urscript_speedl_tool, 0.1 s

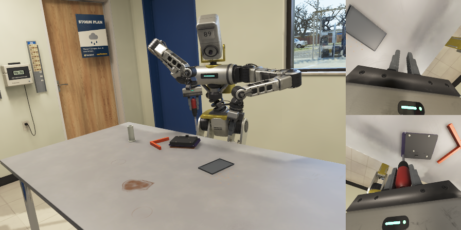R 98 326 1531, 4 100 -2, -100 4 7, 30. L 265 423 1312, -20 98 10, 46 0 89, 20. Base. Camera 549, -2 23 97, 100 9 0

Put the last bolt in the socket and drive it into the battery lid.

speedl(in_tool([-0.014, 0.005, 0.072, -0.12, -0.01, -0.01]), a=5) # right
rq_move(255) # right
speedl(in_tool([-0.056, -0.039, -0.013, 0.05, -0.49, 0.03]), a=5) # left
rq_move(210) # left
set_base([0.000, 0.000, 0.00])
